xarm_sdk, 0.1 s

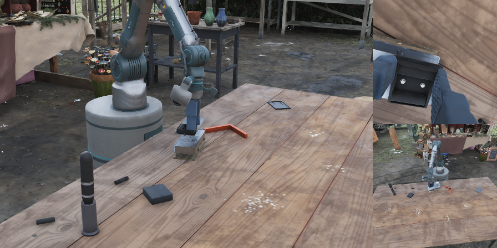R 468 -228 127, 3 -12 -99, 26 -96 13, 51. Base. Camera 1201 -1588 703, -46 82 -34, 87 49 1
arm.set_servo_cartesian([467.5, -227.7, 127.1, 172.8, 0.4, 15.0])
arm.set_gripper_position(479)
base.move(0.0, 0.0, 0.0)

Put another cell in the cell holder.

arm.set_servo_cartesian([467.3, -227.7, 127.7, 172.9, 0.4, 15.0])
arm.set_gripper_position(582)
